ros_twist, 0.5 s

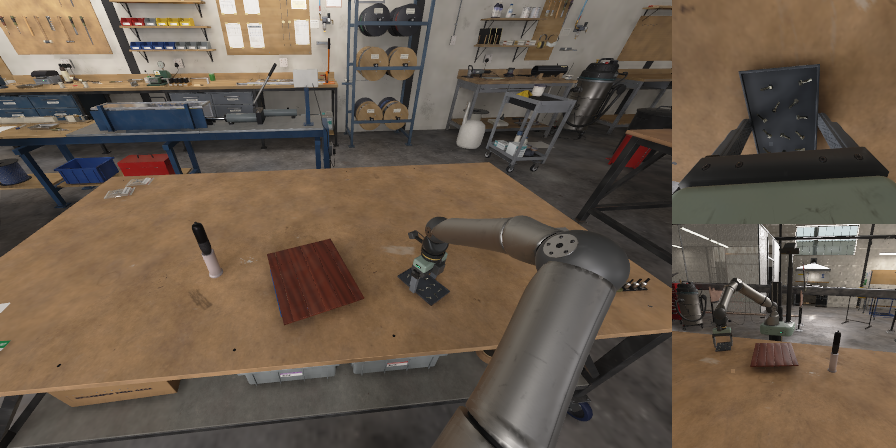R 564 -209 782, 0 0 -100, 49 -87 0, 96. Base. Camera 20 142 1454, 80 -7 -60, -9 -100 0

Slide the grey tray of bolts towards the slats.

twist: {linear: {x: 0.029, y: 0.130, z: 0.002}, angular: {x: 0.00, y: 0.00, z: 0.00}}
gripper: {position: 0.086}
cmd_vel: {linear: {x: 0.000, y: 0.000}, angular: {z: 0.000}}
